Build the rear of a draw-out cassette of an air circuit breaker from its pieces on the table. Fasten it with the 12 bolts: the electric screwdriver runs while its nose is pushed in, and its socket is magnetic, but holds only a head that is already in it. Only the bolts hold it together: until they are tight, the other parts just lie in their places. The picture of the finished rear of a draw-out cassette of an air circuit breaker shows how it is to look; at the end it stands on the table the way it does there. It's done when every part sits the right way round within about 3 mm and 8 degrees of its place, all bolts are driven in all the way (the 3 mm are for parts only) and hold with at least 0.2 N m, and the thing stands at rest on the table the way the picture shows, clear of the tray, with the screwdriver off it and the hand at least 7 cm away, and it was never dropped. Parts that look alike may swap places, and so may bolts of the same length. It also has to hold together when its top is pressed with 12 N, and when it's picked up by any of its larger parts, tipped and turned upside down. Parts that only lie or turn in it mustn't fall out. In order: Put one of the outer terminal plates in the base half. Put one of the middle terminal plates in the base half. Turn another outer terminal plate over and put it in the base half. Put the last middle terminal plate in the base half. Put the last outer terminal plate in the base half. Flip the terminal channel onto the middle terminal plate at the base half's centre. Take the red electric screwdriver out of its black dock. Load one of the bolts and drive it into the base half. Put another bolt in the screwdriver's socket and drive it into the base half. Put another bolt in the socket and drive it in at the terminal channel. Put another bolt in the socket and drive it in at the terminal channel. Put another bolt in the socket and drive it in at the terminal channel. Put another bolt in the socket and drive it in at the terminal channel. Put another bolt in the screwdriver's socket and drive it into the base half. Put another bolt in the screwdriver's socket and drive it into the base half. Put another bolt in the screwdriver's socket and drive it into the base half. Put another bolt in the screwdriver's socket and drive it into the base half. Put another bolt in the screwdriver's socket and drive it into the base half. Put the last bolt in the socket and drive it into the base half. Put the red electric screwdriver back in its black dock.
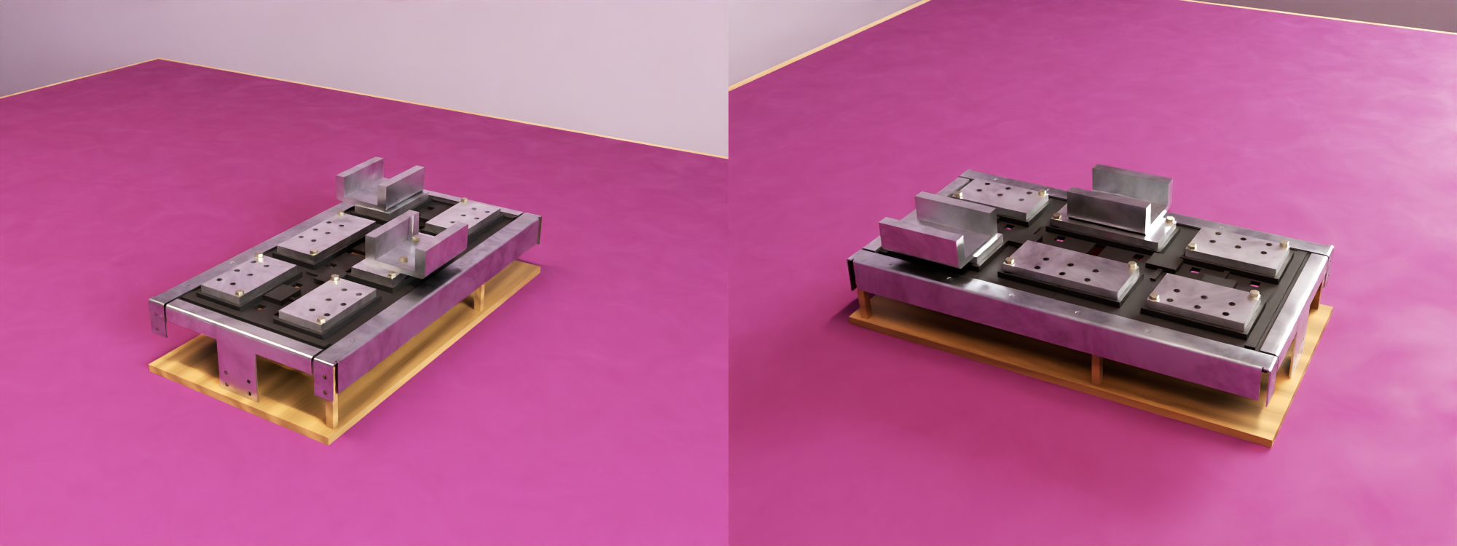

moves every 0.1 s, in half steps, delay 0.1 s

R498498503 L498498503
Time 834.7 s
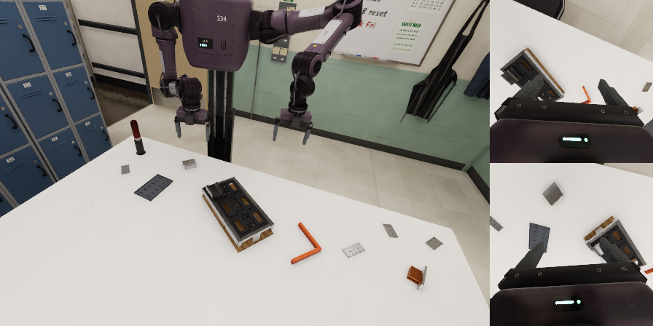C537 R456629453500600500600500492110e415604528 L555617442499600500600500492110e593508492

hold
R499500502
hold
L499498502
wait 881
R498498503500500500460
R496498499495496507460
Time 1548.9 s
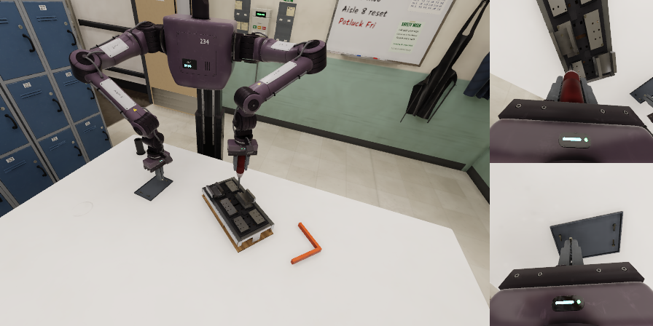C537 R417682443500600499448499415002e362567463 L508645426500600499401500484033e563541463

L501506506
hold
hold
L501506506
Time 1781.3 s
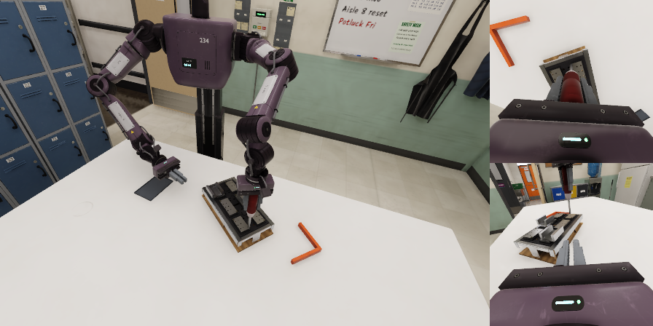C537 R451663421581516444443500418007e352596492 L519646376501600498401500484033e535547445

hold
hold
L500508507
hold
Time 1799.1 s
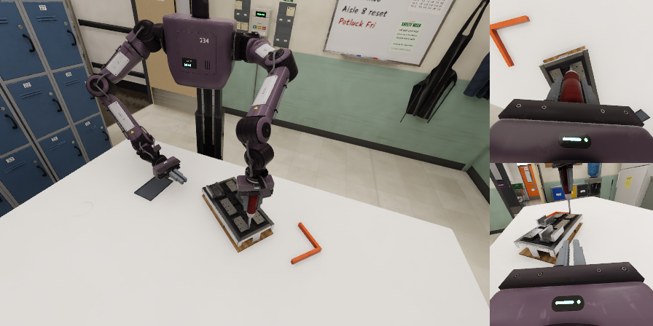C537 R451663421581516444443500418007e352596492 L519646376501600498401500484033e535547445

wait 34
R493498503 L501504506
R479494505 L501496503
R461490507 L502488501
R443488512 L501484503
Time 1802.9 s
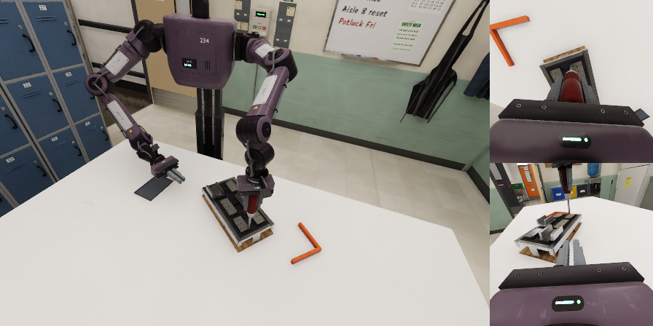C537 R448662421581517444443500418007e351595493 L519645376500600499401500484033e534547445

R431486516 L497472505500500500500
R419484520 L487460513
R412484520 L470462526
R407484519 L451472537
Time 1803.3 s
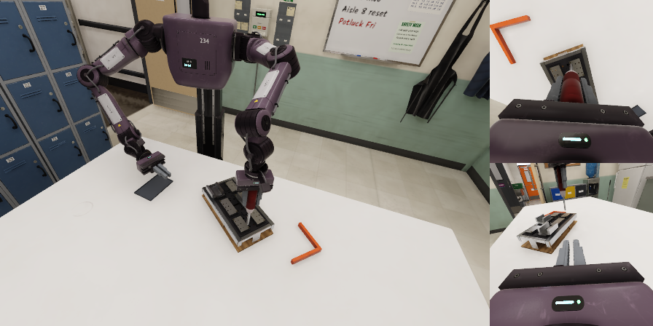C537 R432659424581517444443500418007e342589498 L517640377500600499401500484033e535544446

R408482517 L433482544
R408482517 L426488549
R408482517 L422488551
R408482517 L419486554
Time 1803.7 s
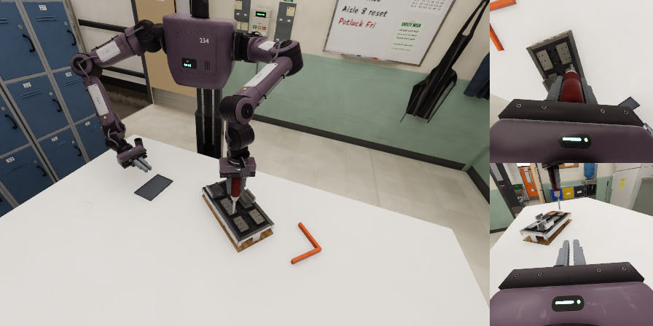C537 R411655428581517444443500418007e334580506 L502637387500600499401500484033e538541447

R410482518 L421486555
R410482518 L424486555e476492493
R412482515e489478517 L424486555
R419484515 L424486555
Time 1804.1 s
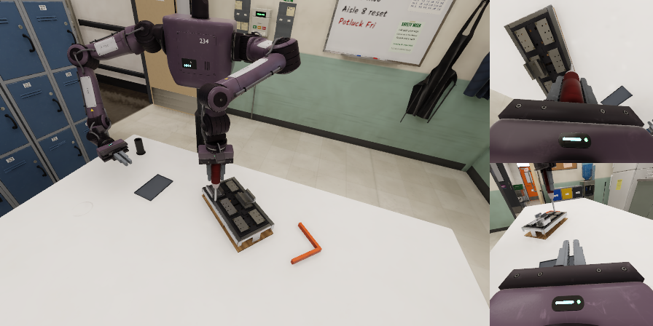C537 R390652432581517444443501418007e329573514 L484634399500600499401500484033e536539447

R429486515 L423486552e459486489
R443488512 L423486552e452482489
R457488509 L422484553
R474494506 L421488555
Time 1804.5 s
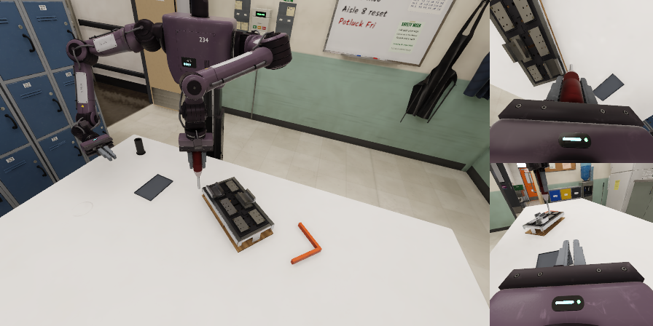C537 R374649434581516444443501418007e328569517 L466631410500600499401500484033e528536445

R488496504 L425488553e440486495
R496496502 L430486549e440476500
L439488543
L449490535
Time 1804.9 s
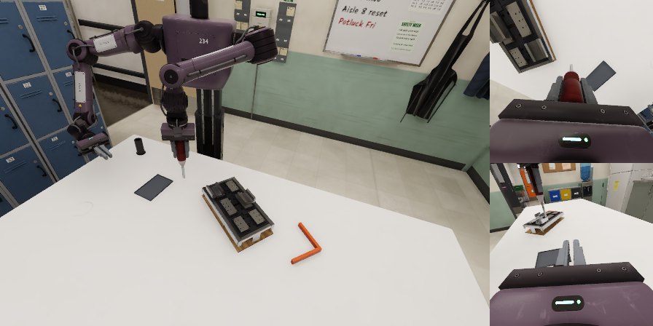C537 R371648435581516444443501418007e327569518 L449629421501600499401500484033e516533444

L465492527
L479494517
L489496509
L495496507
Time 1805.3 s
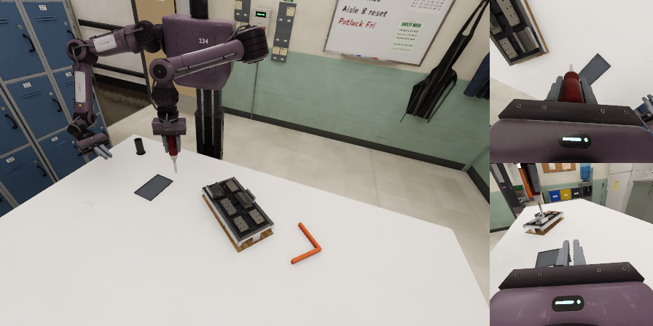C537 R371648435581516444443500418007e327569518 L442628426500600500401500484033e510533443

hold
hold
hold
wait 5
B497496500
